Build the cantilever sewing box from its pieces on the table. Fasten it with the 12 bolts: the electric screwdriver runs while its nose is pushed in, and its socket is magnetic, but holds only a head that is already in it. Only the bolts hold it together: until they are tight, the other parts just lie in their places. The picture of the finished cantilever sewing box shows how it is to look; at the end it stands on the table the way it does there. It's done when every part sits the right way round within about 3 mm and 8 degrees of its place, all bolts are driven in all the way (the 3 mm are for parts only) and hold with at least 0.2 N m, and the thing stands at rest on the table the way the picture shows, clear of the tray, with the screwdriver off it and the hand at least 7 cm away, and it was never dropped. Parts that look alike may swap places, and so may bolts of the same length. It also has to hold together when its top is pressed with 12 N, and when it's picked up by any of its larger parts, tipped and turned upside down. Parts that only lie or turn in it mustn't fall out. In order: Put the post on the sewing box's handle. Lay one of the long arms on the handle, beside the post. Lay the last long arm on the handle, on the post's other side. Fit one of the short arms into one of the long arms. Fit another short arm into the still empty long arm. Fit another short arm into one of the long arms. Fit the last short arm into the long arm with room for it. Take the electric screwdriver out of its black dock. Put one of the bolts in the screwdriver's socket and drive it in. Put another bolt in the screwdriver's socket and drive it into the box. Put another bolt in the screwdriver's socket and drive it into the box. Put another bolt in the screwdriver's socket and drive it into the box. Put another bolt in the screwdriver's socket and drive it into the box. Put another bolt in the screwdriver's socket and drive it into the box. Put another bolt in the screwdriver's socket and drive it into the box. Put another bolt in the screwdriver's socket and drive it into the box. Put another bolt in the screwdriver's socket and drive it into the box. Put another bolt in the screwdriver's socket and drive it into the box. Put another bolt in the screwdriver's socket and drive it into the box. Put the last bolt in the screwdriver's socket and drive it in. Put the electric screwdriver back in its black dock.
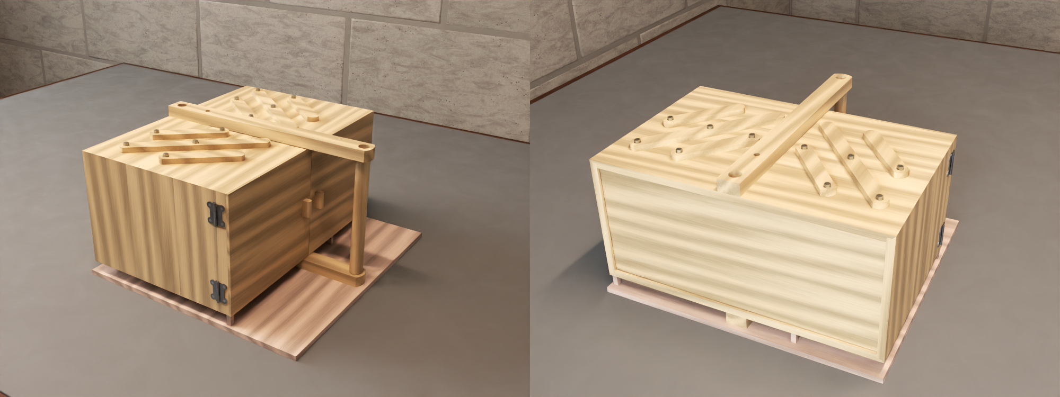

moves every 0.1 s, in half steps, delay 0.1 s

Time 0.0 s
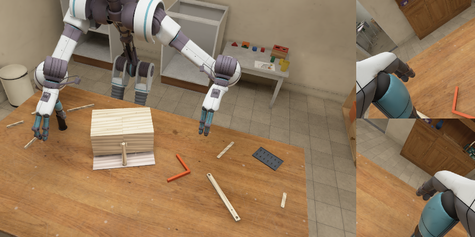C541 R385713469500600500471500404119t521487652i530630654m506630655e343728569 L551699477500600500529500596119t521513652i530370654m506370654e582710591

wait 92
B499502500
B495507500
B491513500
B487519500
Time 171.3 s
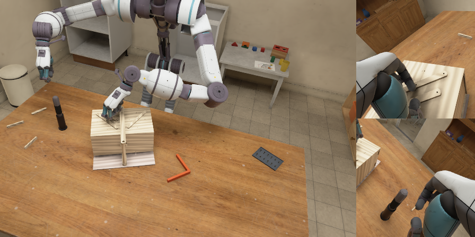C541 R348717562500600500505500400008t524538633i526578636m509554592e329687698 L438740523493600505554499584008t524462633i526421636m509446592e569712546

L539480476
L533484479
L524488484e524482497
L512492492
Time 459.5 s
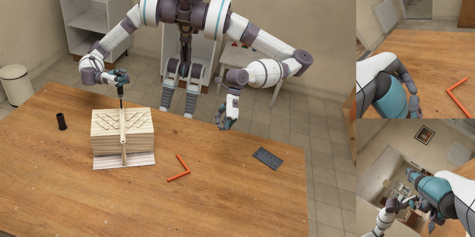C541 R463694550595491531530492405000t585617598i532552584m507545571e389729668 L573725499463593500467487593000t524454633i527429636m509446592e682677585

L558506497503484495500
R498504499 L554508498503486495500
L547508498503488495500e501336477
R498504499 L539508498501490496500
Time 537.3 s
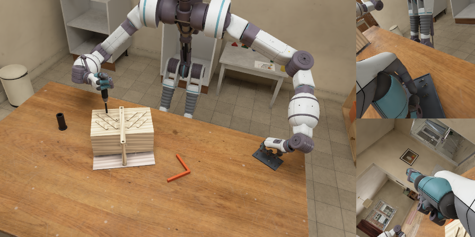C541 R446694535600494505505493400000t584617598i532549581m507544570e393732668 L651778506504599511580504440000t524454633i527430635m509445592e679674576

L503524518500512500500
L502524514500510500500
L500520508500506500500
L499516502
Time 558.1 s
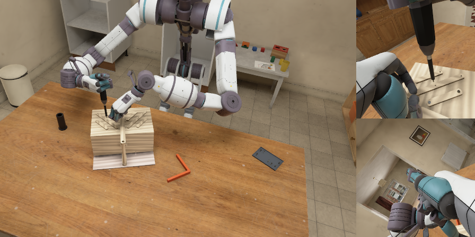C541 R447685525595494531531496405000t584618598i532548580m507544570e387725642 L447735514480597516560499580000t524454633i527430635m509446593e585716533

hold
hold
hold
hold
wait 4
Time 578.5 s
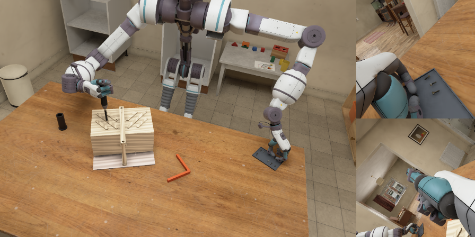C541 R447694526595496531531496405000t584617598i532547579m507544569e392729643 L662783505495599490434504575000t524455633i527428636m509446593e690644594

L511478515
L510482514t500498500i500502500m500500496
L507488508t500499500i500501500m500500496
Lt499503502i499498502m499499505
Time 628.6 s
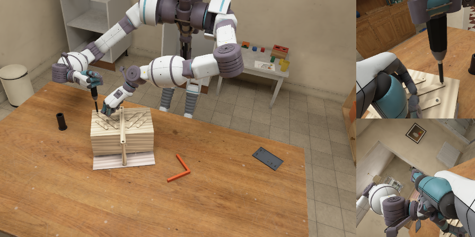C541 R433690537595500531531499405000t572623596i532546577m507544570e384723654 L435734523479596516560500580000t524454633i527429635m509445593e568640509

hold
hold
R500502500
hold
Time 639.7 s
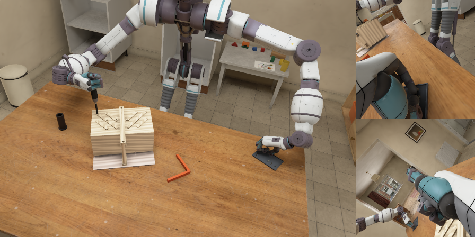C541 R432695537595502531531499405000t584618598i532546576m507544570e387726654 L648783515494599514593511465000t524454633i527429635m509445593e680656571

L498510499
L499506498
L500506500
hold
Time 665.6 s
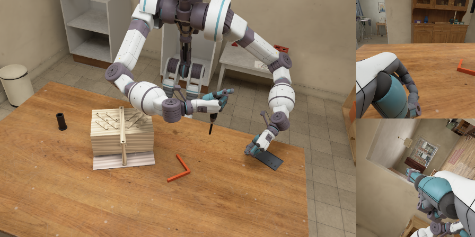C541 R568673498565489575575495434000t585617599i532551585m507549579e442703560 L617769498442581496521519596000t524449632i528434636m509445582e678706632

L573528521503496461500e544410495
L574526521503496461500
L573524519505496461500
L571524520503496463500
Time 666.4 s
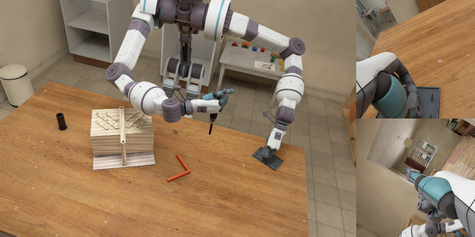C541 R568673498565489575575495434000t585617599i532551585m507549579e442703560 L647781506485599498523505597000t524449632i528434636m509445582e689681632

L510516505
L502508501
L500504500499500498500
hold
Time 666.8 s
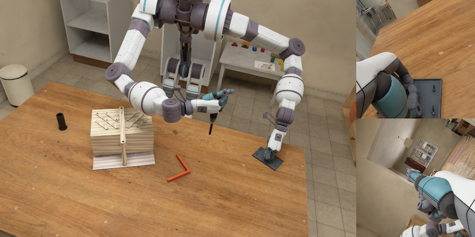C541 R568673498565489575575495434000t585617599i532551585m507549579e442703560 L649784507489599499522503597000t524449632i528434636m509445582e689682632

hold
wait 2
Lt500501500i500501498m500501503
Lt500504501i500497499m500500507
L501498502t500507501i499494499m500501509
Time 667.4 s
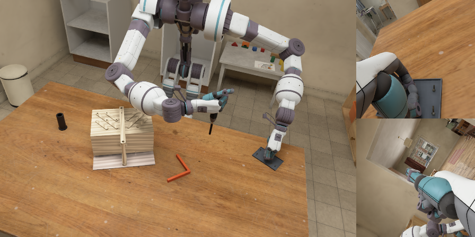C541 R568673498565489575575495434000t585617599i532551585m507549579e442703560 L649784507489599499522503597000t524449632i528434636m509445583e689682632

Li499494499m500502506
Lm499500505
hold
hold
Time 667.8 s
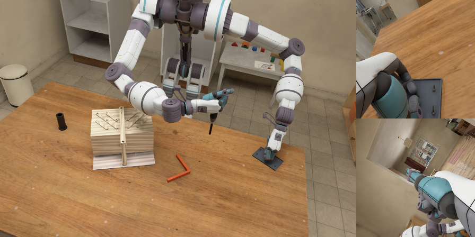C541 R568673498565489575575495434000t585617599i532551585m507549579e442703560 L649783507489599499522503597000t524455633i527428635m509446592e689682632

hold
L500496500
L500492500t500498500i500501500
L502486501
L507482504t500497499i500502499m500500498
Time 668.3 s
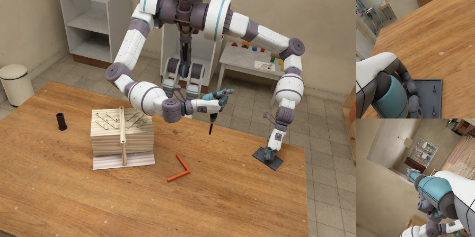C541 R568673498565489575575495434000t585617599i532551585m507549579e442703560 L649783507489599499522503597000t524455633i527427635m508446593e689682632

L514476504t501496498i501503498m501501496
L519474500i501503499
L517478501t500498499m500500496
L513486500t500499500i500501500m500500496
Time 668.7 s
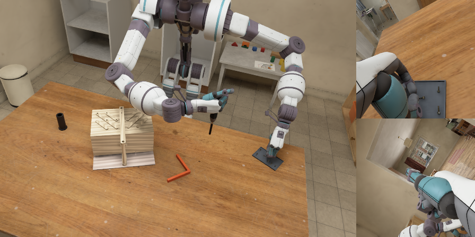C541 R568673498565489575575495434000t585617599i532551585m507549579e442703560 L652778508489599499522504597000t525451631i528430634m509446590e689680635

L508494500t500499500i500501500m500500496
Lt499503502i499499502m500500506
L500500500
hold
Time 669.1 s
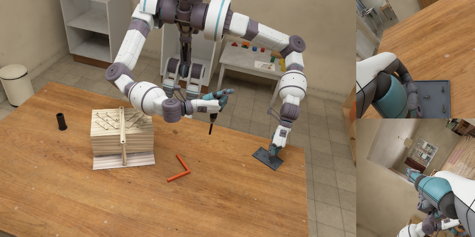C541 R568673498565489575575495434000t585617599i532551585m507549579e442703560 L654776508489599499522503597000t525451632i528431634m509447587e690679635

hold
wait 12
L500500500500502500500
L500502500500508500500
L499504496500514500500
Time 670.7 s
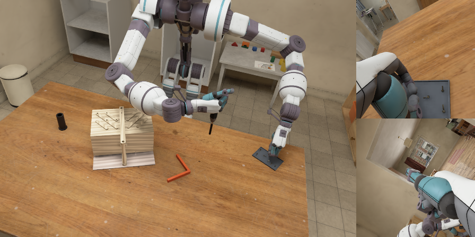C541 R568673498565489575575495434000t585617599i532551585m507549579e442703560 L653776507489599499523503597000t524454633i527430636m509446593e690679635

L500504494500520500500e506482471
L500506492500522500500
L500506494501524502500
L501506496501520502500
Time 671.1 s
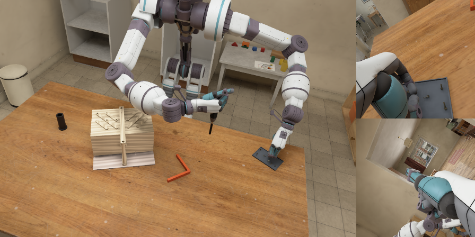C541 R568672497565489575575495434000t585617599i532551585m507549579e442702560 L653778506489599501537503593000t524454633i527430636m509446593e691676630

L501502496500516500500
hold
L500498500500504500500
hold
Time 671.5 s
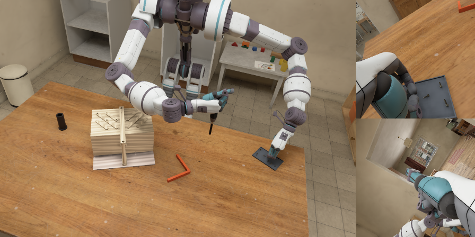C541 R568673498565489575575495434000t585617599i532551585m507549579e442703560 L653778506489599502545503589000t524454633i527430636m509446593e690678628

L500500500
hold
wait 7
L498502501
L496506501
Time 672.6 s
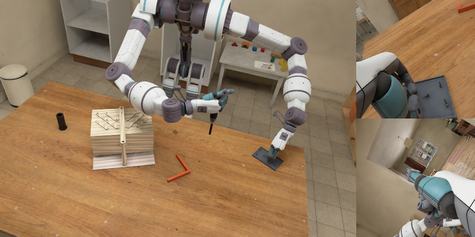C541 R568673498565489575575495434000t585617599i532551585m507549579e442703560 L653778506489599502546503589000t524454633i527430636m509446593e690679628

L490510503
L487516506
L485518507e500498494
L485522507
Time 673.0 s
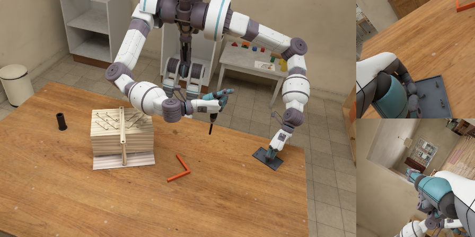C541 R568673498565489575575495434000t585617599i532551585m507549579e442703560 L651781506489599502546503589000t524454633i527430636m509446593e690679628

L489520504
L494518502
L498510501
L498508501
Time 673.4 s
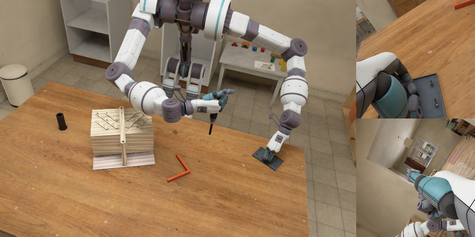C541 R568673498565489575575495434000t585617599i532551585m507549579e442702560 L649785507489599502546503589000t524454633i527430636m509446593e690679626

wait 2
Lt501501501
L501504502i500499500
hold
Lt500500501i500501500
Lt500496501i500504501
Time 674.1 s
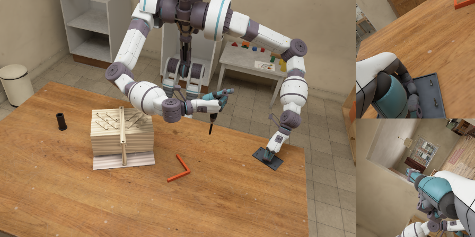C541 R568673498565489575575495434000t585617599i532551585m507549579e442702560 L649785507489599502546504589000t524453633i527430635m509446593e689680626

hold
Li500504500
Lt500499499i500502499m500500499
Lt501498498i501504498m500500497
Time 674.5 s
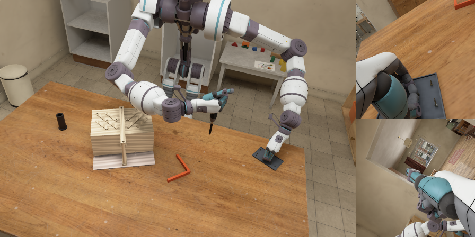C541 R568673498565489575575495434000t585617599i532551585m507549579e442702560 L649785507489599502546504589000t524450633i527433636m509446593e689680626

Lm500501496
L501502502m500500496
L501498502m500500496
L499492502i500502499m500500496
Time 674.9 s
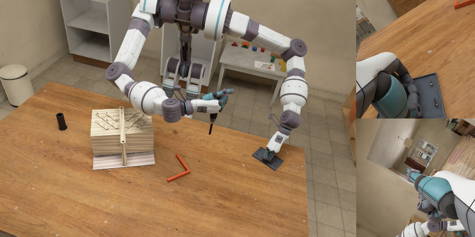C541 R568673498565489575575495434000t585617599i532551585m507549579e442702560 L649785507489599502546503589000t524450632i528434635m509446589e689680626

L498484501m500500496
L500478500m500500496
L502478499m500499497
L502486501
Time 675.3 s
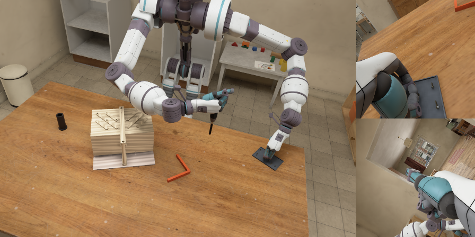C541 R568672498565489575575495434000t585617599i532551585m507549579e442702560 L649782507489599502546504589000t524450632i528434635m509446584e690679627

hold
hold
L500500500
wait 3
L496498499500496500500
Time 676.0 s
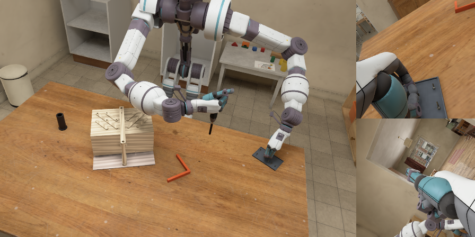C541 R568673498565489575575495434000t585617599i532551585m507549579e442702560 L649780507489599502546503589000t524450632i528434635m509445583e690678628

L489494497499492498500e507476489
R500496500 L480490496501488496500
R500494500 L469484493500482494500
R500490500 L457476490500476492500
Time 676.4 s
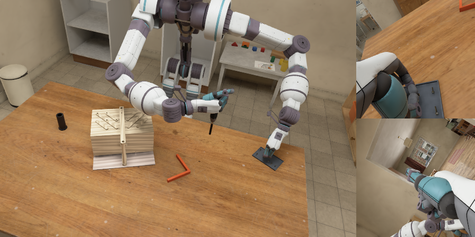C541 R569672498565489575575495434000t585617599i532551585m507549579e442703560 L647779507491600502540502592000t524450632i528434635m509445583e691674626

R501492502 L451474490501472491500
R501496502 L448470487501470496500
R501500502 L447468485501474502500
L447470485501480510500
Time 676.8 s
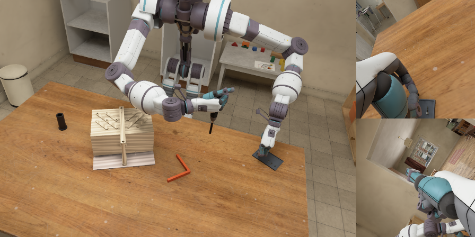C541 R569671498565489575575495434000t585617599i532551585m507549579e442702560 L637773504494600501521500598000t524450633i528434635m509445583e690678626

L450472486502488520500
L452470486503494530500
L454472485505498536500
L454472485505500538500
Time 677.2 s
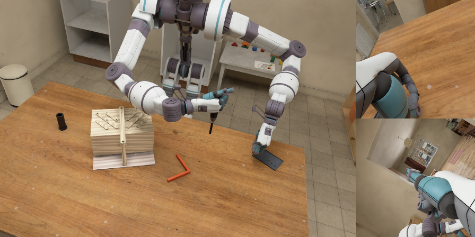C541 R569672498565489575575495434000t585617599i532551585m507549579e442702560 L626767501479598502513501599000t524450633i528434635m509445583e689683626

L454472485503500539500
R500500500 L453472483503500539500
L453472483504500541500
L453472483504500541500
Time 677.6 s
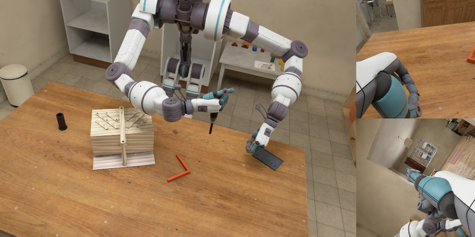C541 R569672498565489575575495434000t585617599i532551585m507549579e442702560 L615761498454589505513501599000t524450633i528434635m509445583e689681621

L452476486504500541500
L449476484503500539500
L449476482503500539500
L447476483502500541500
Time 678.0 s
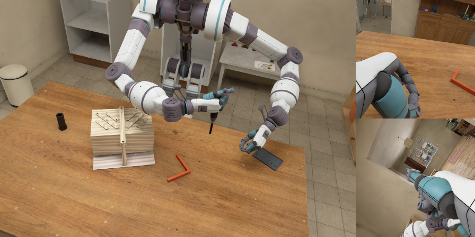C541 R569672498565489575575495434000t585617599i532551585m507549579e442703560 L604755495432573508513502599000t524450633i528434635m509445583e685691620

L448478487502500541500
L448478487503500539500
L447474485503498539500
L447476483503498539500
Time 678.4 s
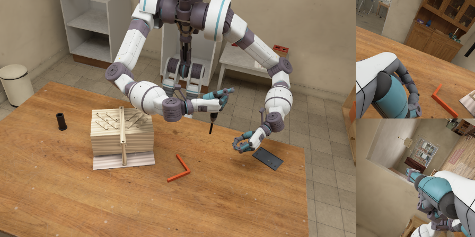C541 R569672498565489575575495434000t585617599i532551585m507549579e442703560 L592749491414551509513503599000t524450633i528434635m509445583e676708620

L447478483503500539500e445572490
L449476482503500539500
L447478485505500538500
L446478487505500538500
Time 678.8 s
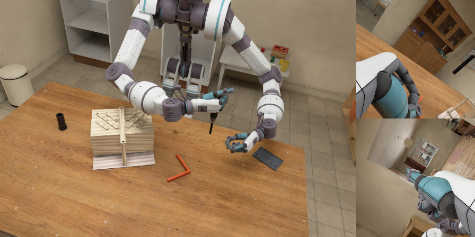C541 R569672498565489575575495434000t585617599i532551585m507549579e442703560 L581743488404525510511503599000t524450633i528434635m509445583e665723618

L446478487503500539500
L446478487504498541500
L446478487504498541500
L446476487503500539500
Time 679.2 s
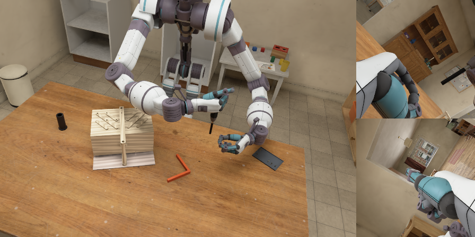C541 R569672498565489575575495434000t585617599i532551585m507549579e442703560 L569738485401497511510503599000t524450633i528434635m509445583e650737617

L448476489504500534500
L455476491504500528500e444534494
L467476494503500522500
L480480496501500516500
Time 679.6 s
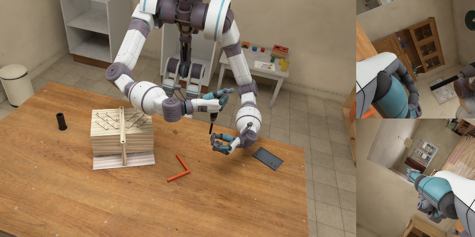C541 R568672498565489575575495434000t585617599i532551585m507549579e442703560 L559732483404475510510503599000t524450633i528434635m509445583e635747615

L491484497
L496490499501498504500
hold
hold
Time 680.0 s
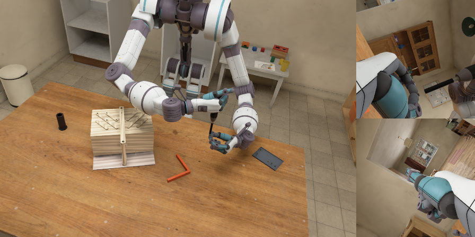C541 R569672498565489575575495434000t585617599i532551585m507549579e442703560 L557728482405469510509503600000t524450633i528434635m509445583e631749614

hold
Ri500500496
L500500500
Rm500501495
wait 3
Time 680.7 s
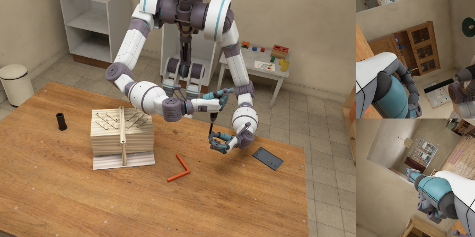C541 R569672498565489575575495434000t585617599i532551584m507548579e442703560 L557728482405469510509503600000t524450633i528434635m509445583e631749615

Ri500501496
R500500500
R501508502
R501516504499500502500
R501516504
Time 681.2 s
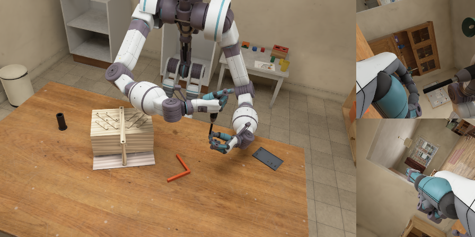C541 R569673498565489575575495434000t585617599i531551584m507548579e442703560 L557728482405469510509503600000t524450633i528434635m509445583e631749615

R499510502
R501504502
R502502501
R505500503
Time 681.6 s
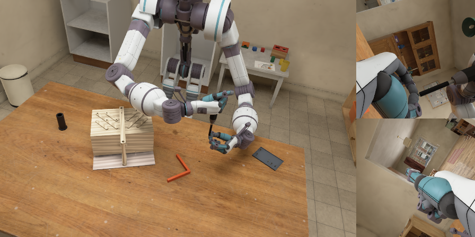C541 R569675498565490575575495434000t585617599i531551584m507548579e442704561 L557729482405469510509503600000t524450633i528434635m509445583e631749615

R505500503 L500498500
R507500502
hold
R502500501
